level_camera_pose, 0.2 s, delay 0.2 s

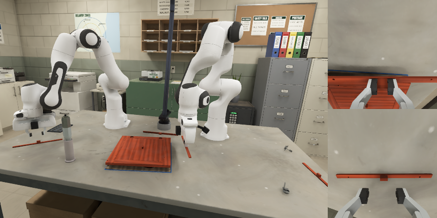R -717 434 1013, 0 100 0, 87 0 49, 48. L 120 391 853, 1 100 0, 5 0 -100, 17. Camera 494, 1 25 97, 100 -3 0
R321608503500600500587500549048 L530598463501600500505500400017

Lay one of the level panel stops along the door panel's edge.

L510601474499600500498500400000
